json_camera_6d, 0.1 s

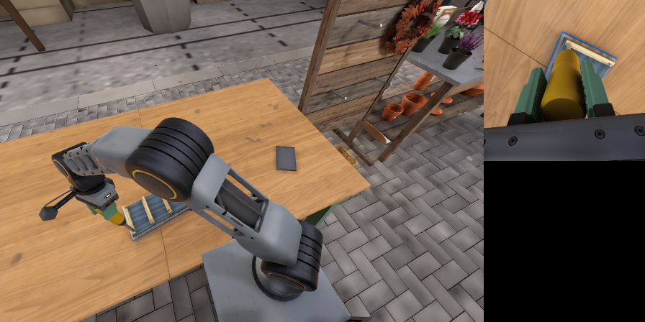R -408 146 588, -10 78 62, -93 -29 22, 36. Base. Camera 774, 0 -61 -79
{"arm": {"position": [-0.408, 0.146, 0.588], "rotation": [-0.349, 0.555, -0.755, -0.932, -0.288, 0.219], "gripper": 0.036}, "base": [0.000, 0.000, 0.000]}

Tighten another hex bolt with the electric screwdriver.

{"arm": {"position": [-0.408, 0.145, 0.586], "rotation": [-0.350, 0.557, -0.754, -0.932, -0.287, 0.220], "gripper": 0.026}, "base": [0.000, 0.000, 0.000]}
